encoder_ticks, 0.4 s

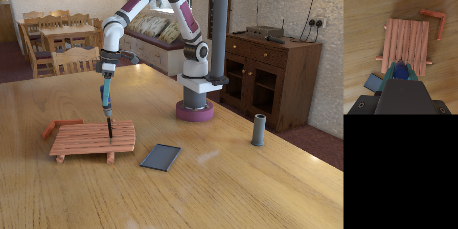R joints -15 23 103 -24 54 27, 419 83 180, 18 -8 -98, -34 -94 1, 30. Camera 664 1038 550, -43 -81 -41, -88 47 -1
1877,2306,3215,1778,2665,2353,30

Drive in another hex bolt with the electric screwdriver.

1864,2311,3200,1754,2685,2374,20
